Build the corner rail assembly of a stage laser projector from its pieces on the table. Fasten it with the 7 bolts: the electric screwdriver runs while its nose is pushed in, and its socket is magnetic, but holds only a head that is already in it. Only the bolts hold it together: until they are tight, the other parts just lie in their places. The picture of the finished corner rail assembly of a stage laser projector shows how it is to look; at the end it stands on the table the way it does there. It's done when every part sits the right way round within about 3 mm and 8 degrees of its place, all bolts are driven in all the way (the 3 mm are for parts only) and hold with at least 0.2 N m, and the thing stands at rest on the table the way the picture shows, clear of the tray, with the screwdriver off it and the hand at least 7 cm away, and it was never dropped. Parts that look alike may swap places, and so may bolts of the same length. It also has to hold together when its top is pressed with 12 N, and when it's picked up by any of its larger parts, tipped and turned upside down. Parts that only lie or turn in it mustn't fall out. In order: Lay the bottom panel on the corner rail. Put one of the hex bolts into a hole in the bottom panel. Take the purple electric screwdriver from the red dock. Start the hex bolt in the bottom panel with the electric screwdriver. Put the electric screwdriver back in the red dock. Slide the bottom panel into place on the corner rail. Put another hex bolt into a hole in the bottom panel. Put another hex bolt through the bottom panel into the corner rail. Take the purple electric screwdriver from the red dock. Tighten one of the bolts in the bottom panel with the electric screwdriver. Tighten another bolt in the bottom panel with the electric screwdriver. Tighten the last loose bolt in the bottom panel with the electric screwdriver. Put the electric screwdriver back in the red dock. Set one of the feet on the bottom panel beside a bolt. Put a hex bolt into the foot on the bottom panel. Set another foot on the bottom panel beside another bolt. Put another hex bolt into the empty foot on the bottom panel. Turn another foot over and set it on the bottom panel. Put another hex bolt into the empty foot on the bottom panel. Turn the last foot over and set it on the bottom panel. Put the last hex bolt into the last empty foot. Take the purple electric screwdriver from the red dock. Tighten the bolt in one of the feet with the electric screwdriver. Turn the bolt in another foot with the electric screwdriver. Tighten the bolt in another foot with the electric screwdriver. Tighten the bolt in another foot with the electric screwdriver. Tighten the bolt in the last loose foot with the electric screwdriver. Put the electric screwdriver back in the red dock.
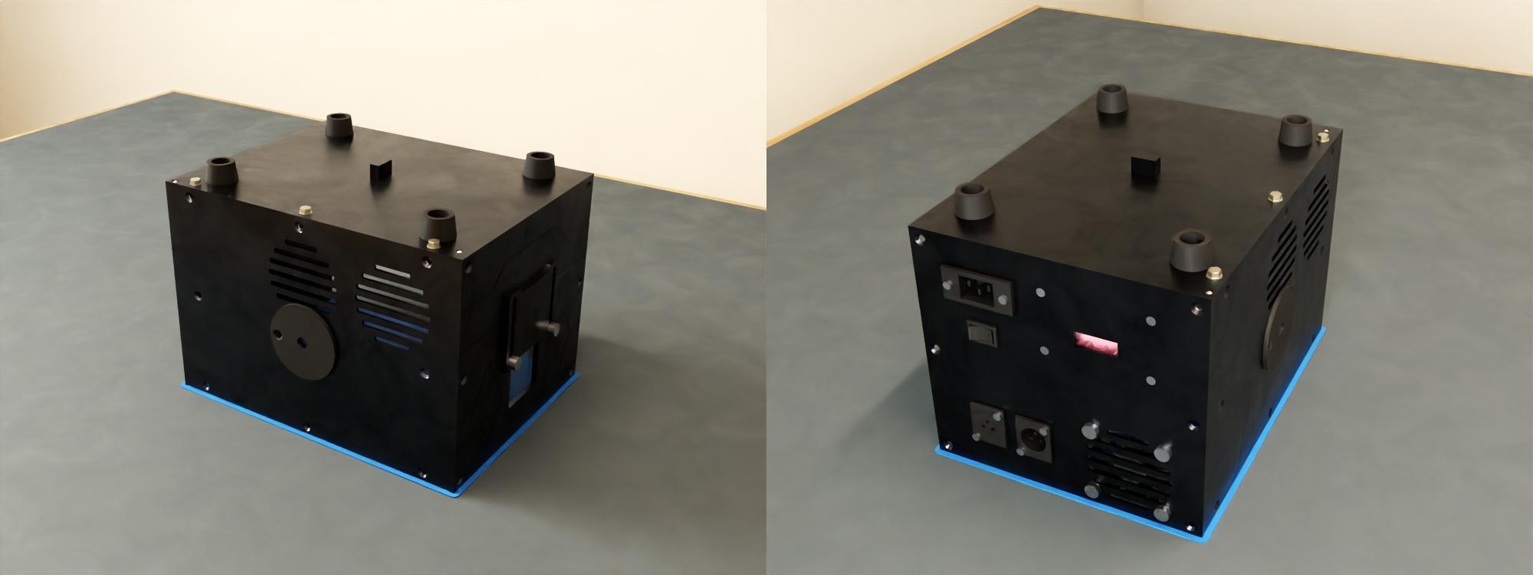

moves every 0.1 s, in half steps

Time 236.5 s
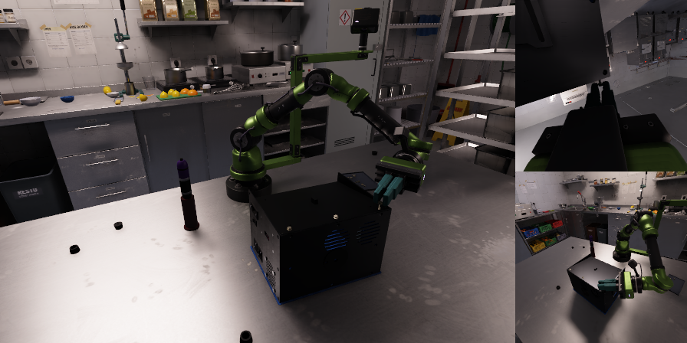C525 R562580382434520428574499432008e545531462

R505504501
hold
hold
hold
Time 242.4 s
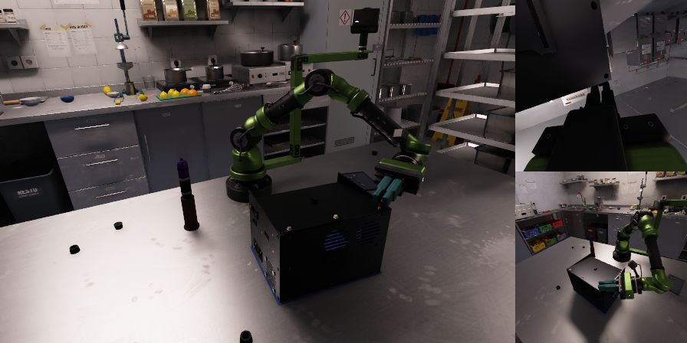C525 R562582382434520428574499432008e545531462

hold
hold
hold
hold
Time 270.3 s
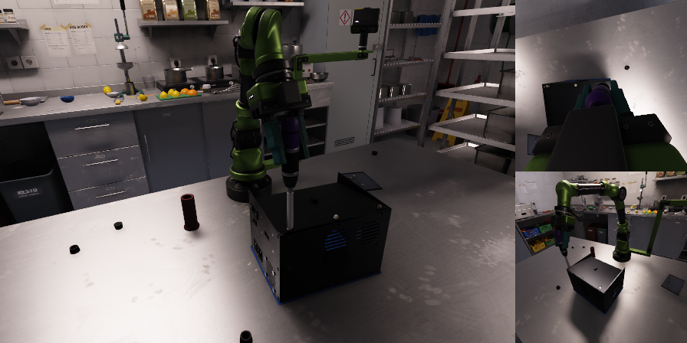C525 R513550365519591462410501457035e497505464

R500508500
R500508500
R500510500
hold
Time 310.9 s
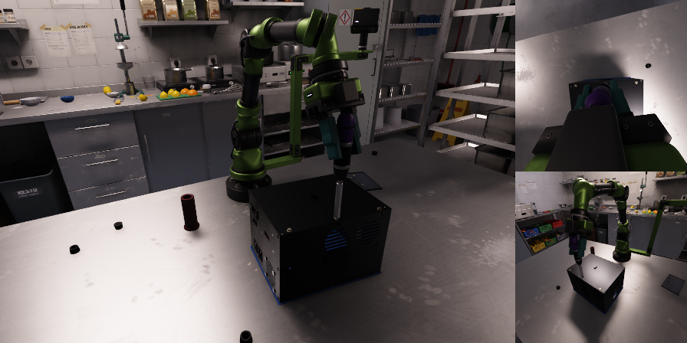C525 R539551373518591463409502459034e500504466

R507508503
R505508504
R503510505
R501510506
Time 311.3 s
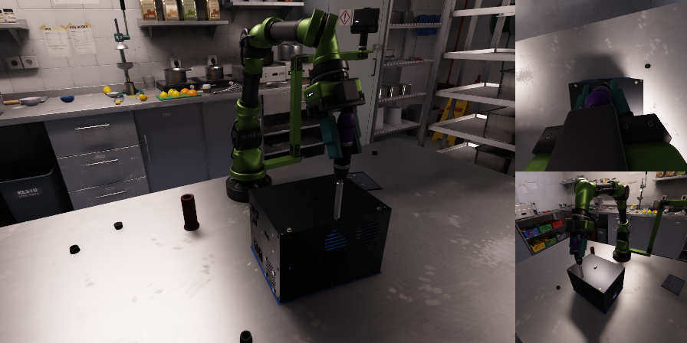C525 R539551373518591462409501458034e500504467

R501510506
R499510505
R499510503
R500510500
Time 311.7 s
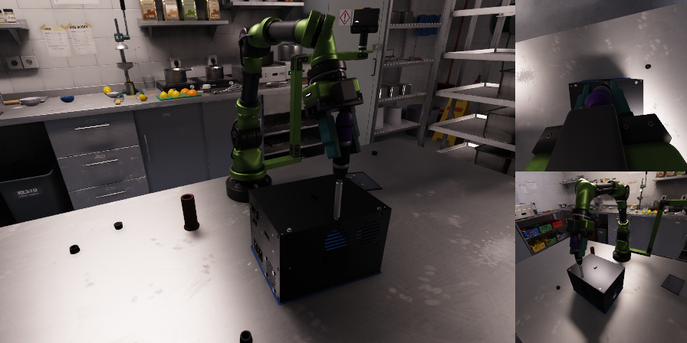C525 R538551374519590461409501458034e499504468

R502510499
R502510499
hold
hold
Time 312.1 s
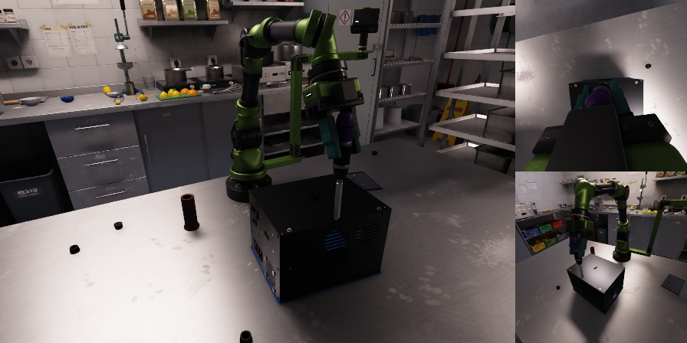C525 R539551373519591462409502458034e500504467

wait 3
R501512502
hold
R499512503
hold
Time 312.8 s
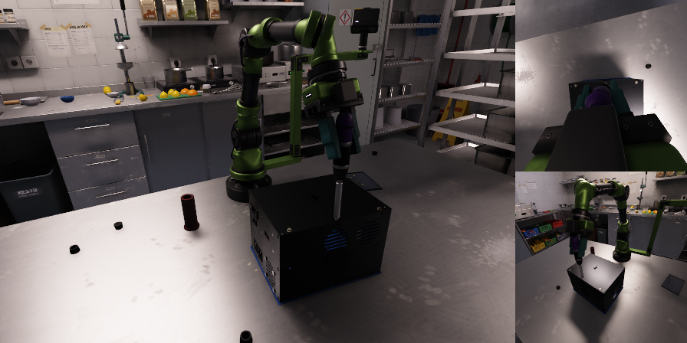C525 R538551373519590462409502458034e500504467

R499510498
hold
R501512497
R501514497
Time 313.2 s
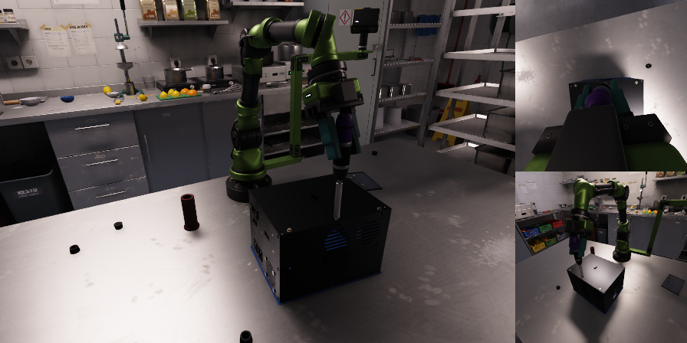C525 R538551373519591463409502458034e500504467

R503512498
R505512497
R506512499
R507512503
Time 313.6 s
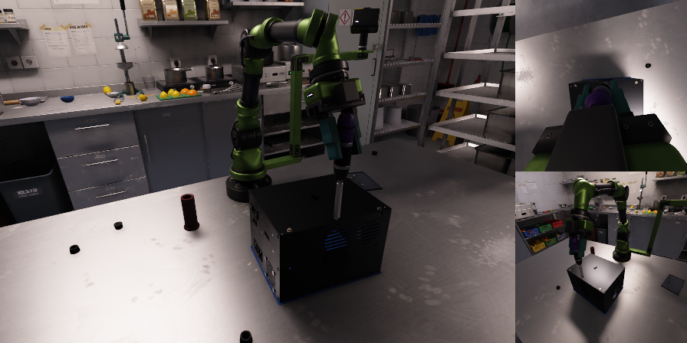C525 R539551373518591463409501459034e500504466

R508510505
R506510506
R502510508
R501512509
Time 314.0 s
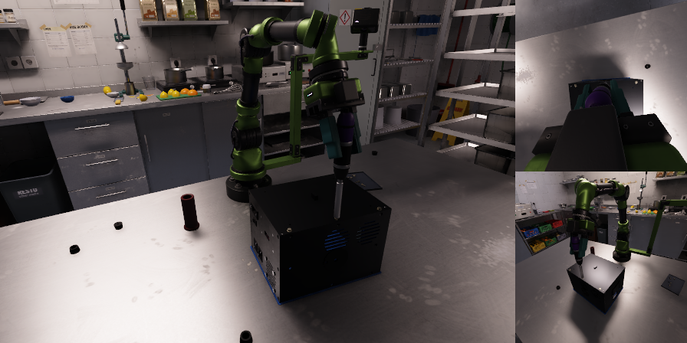C525 R539551374518590461409500458034e500504467

R497512507
R496512505
R496512500
R495512499
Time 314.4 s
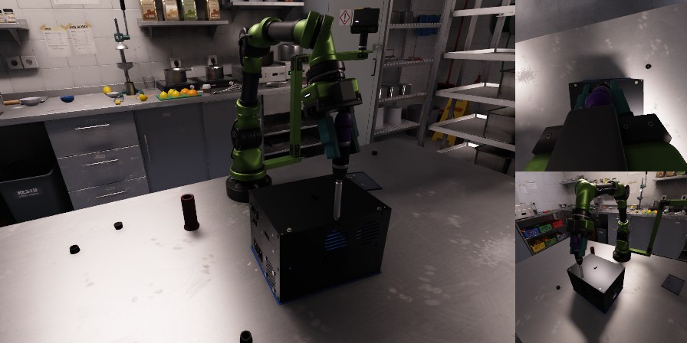C525 R538551374520590461409502458034e499504468

R495512496
R499514494
R500510493502500503500
R502510492
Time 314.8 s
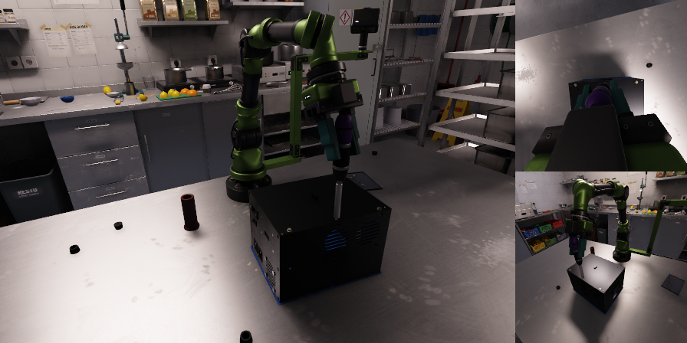C525 R538552373520591464409503458034e500504466

R506510494
R505510497
R503510501
R500508504
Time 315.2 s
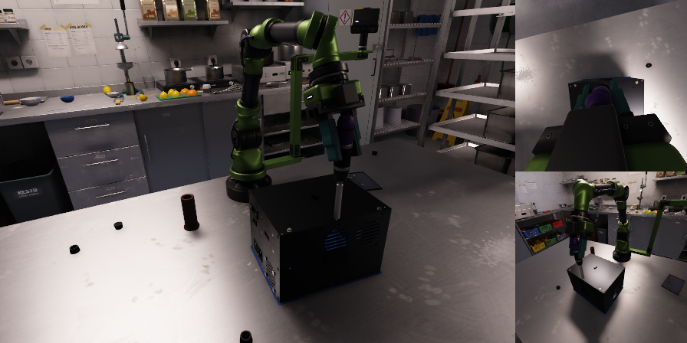C525 R539552373518591464409502458034e500504466

hold
hold
hold
hold
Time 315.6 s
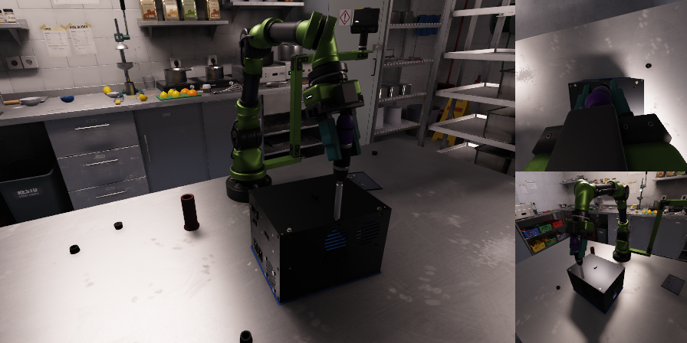C525 R539552373519591463409501458034e500504467

hold
hold
R500510500
hold
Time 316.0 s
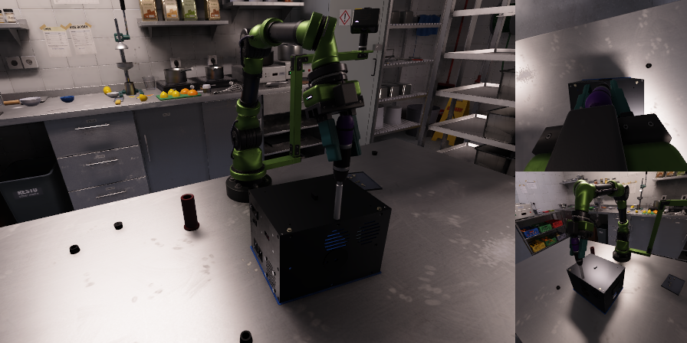C525 R539553373519591463409502458034e500504467

R500510500
hold
R500510500
hold
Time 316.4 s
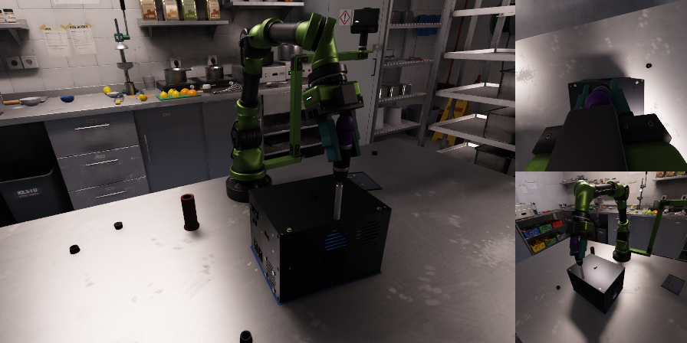C525 R539553373519591463409502458034e500504467

R500512500
hold
hold
hold
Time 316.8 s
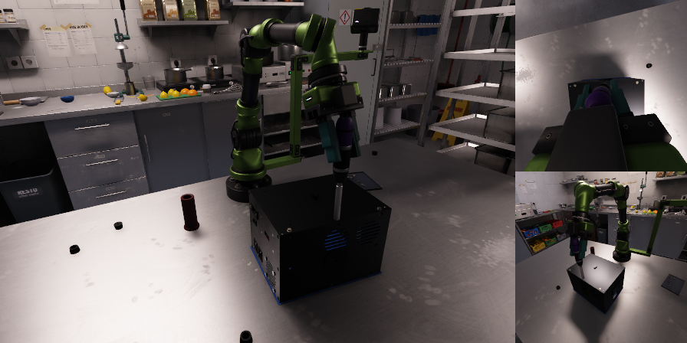C525 R539553373519591463409502458034e500504467

hold
hold
hold
hold
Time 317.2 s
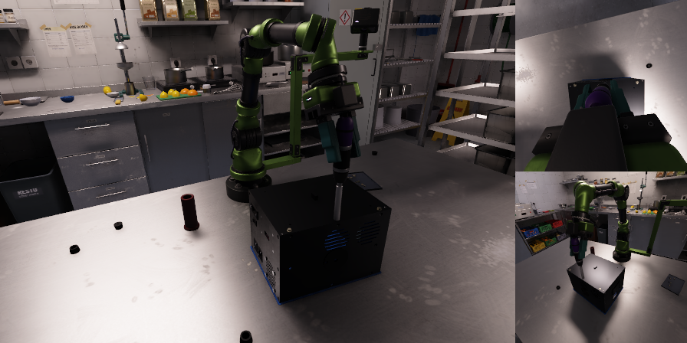C525 R539553373519591463409502458034e500504467

hold
R500510500
hold
hold
R500512500
hold
hold
hold
hold
R500512500
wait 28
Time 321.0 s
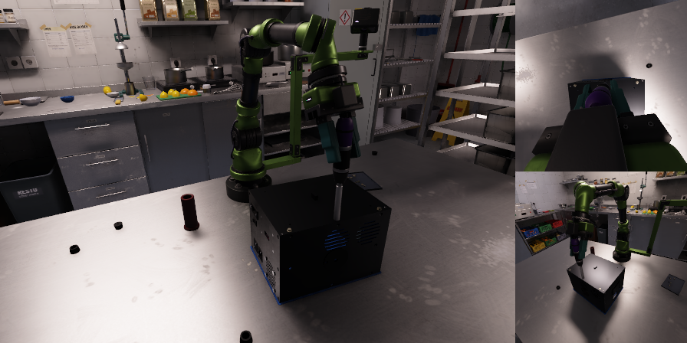C525 R539553373519591463409502458034e500504467

hold
hold
hold
hold
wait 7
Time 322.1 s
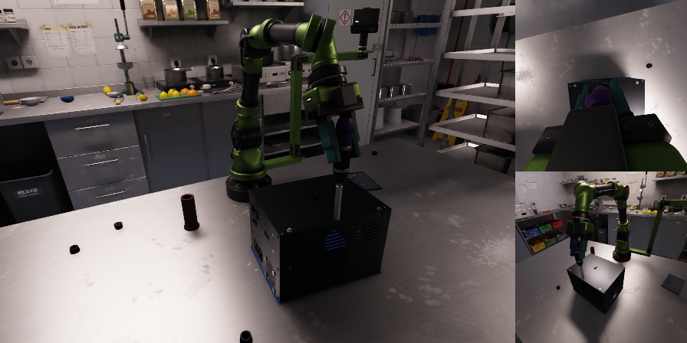C525 R539553373519591463409502458034e500504467

R500506500
R500500500
R495492499503496501500
R487484498503492501500
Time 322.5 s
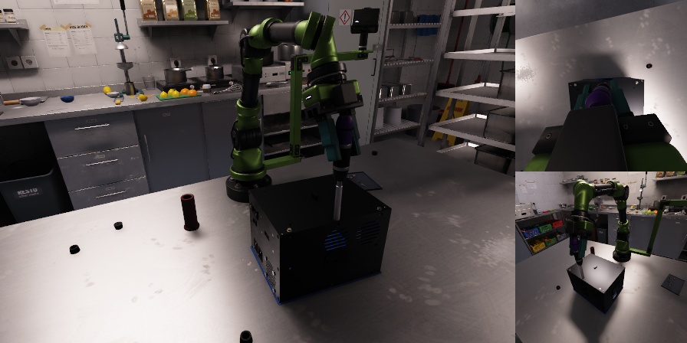C525 R539552373520591463410502457034e500504467

R471478499502488503500
R454472497501482506500
R445478494501474502500
R439488492502470499500
